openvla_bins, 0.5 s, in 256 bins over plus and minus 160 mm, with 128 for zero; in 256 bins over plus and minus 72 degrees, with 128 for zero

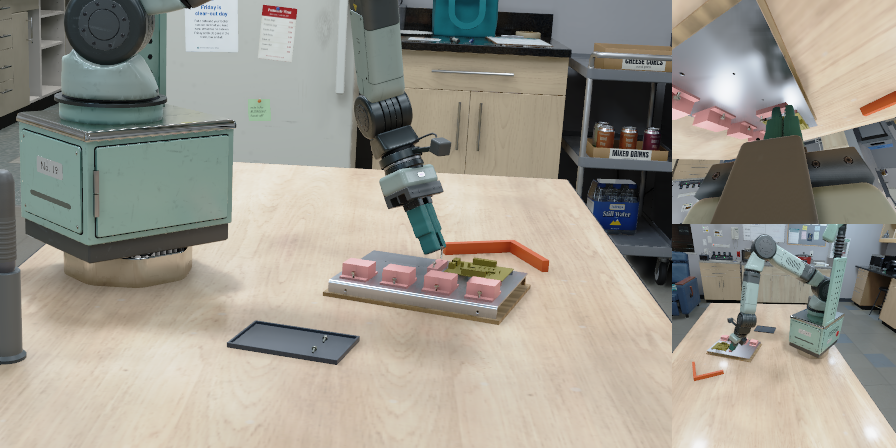R 151 32 1745, 35 93 -10, 60 -14 79, 6. Camera 502, 4 -97 -24

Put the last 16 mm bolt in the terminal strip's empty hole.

128 132 129 127 128 126 0
